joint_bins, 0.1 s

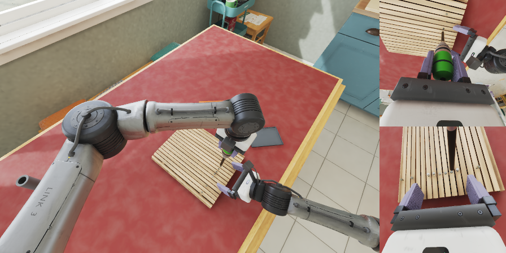R joints 33 60 -74 126 14 -25 -141, 403 -150 48, 54 66 -53, 78 -63 0, 94. L joints 86 -1 -89 87 86 -91 49, 453 -128 203, 0 0 -100, -63 -77 0, 37. Torso joints 384. Base. Head 0 58. Camera 229 0 679, 54 0 -84, 0 -100 0

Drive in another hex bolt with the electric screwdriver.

128 128 128 128 128 128 128 255 129 127 129 124 129 127 125 75 128 128 128 128 128 128
